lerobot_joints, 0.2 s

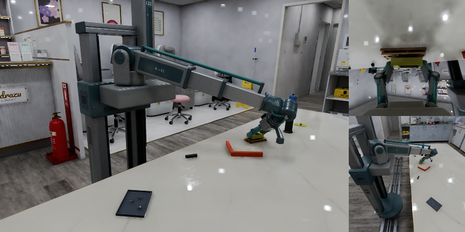R joints -28 74 137 150 34 -105 48, 531 400 40, -67 26 -69, -35 -94 -1, 67. Torso joints 671. Base. Camera 1033 -630 425, -70 66 -27, 69 73 0
{"j1.pos": -28.2, "j2.pos": 74.3, "j3.pos": 137.0, "j4.pos": 150.4, "j5.pos": 34.4, "j6.pos": -105.5, "j7.pos": 48.4, "grip.pos": 70, "t1.pos": 670.8, "forward.pos": 0.0, "left.pos": 0.0, "turn_left.pos": 0.0}

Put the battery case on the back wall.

{"j1.pos": -28.2, "j2.pos": 74.0, "j3.pos": 136.9, "j4.pos": 150.3, "j5.pos": 34.3, "j6.pos": -105.2, "j7.pos": 48.3, "grip.pos": 61, "t1.pos": 670.8, "forward.pos": 0.0, "left.pos": 0.0, "turn_left.pos": 0.0}
